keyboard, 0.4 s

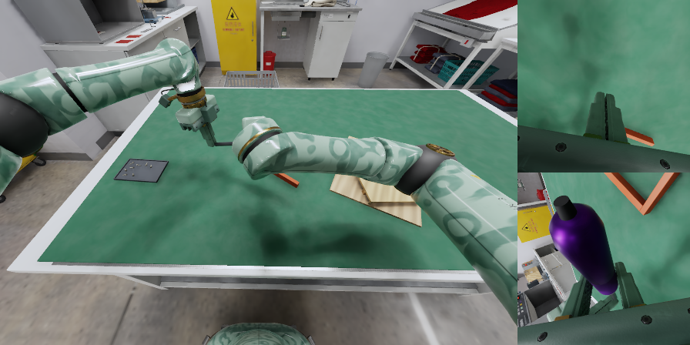R -19 298 356, -12 59 79, 9 80 -59, 31. L -144 341 412, 15 99 -6, 41 0 91, 1. Base. Head 0 50. Camera 455, 0 76 65, 100 0 0

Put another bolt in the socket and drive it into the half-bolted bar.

R> r2 w3 x30 L> x1
